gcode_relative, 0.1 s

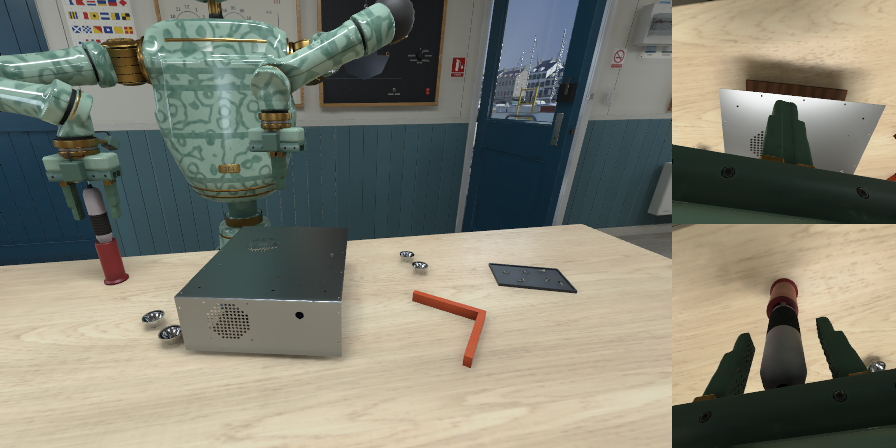R 378 -235 162, -2 -2 -100, 0 100 -2, 60. L 359 145 202, 0 0 -100, 33 94 0, 0. Base. Camera 1068 171 364, -93 13 -35, 15 99 -1

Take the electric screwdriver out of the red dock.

T1 G91 G1 X0.2 Y0.2 Z0.3 A0.0 B0.0 C0.0 S20.1
